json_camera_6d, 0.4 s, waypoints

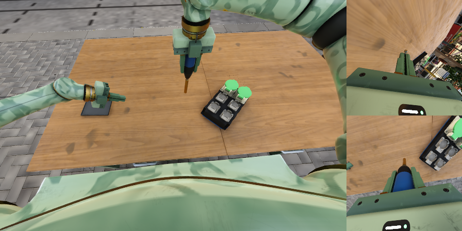R 56 -170 416, 0 44 90, 100 -8 4, 36. L -252 -85 574, 71 4 70, 50 -74 -46, 3. Base. Camera 561, 0 -45 -89
{"right": {"position": [0.056, -0.170, 0.416], "rotation": [-0.090, -0.895, 0.436, 0.996, -0.082, 0.037], "gripper": 0.036}, "left": {"position": [-0.252, -0.085, 0.574], "rotation": [-0.497, -0.675, 0.546, 0.497, -0.736, -0.459], "gripper": 0.003}, "base": [0.000, 0.000, 0.000]}

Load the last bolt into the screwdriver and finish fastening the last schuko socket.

{"right": {"position": [0.011, -0.176, 0.409], "rotation": [-0.090, -0.897, 0.433, 0.996, -0.081, 0.040], "gripper": 0.026}, "left": {"position": [-0.203, -0.087, 0.568], "rotation": [-0.104, -0.957, 0.271, 0.526, -0.284, -0.802], "gripper": 0.000}, "base": [0.000, 0.000, 0.000]}
